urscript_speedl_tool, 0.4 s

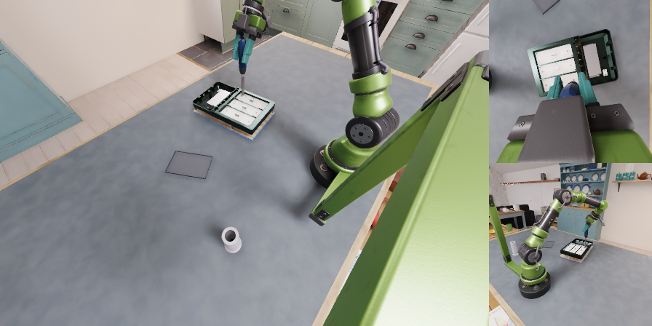R -15 318 659, -30 87 -39, -80 -1 60, 33. Camera 533, 0 84 55, 100 0 0

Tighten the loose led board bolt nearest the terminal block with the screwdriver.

speedl(in_tool([0.003, -0.002, 0.001, 0.00, 0.00, 0.00]), a=5)
rq_move(255)
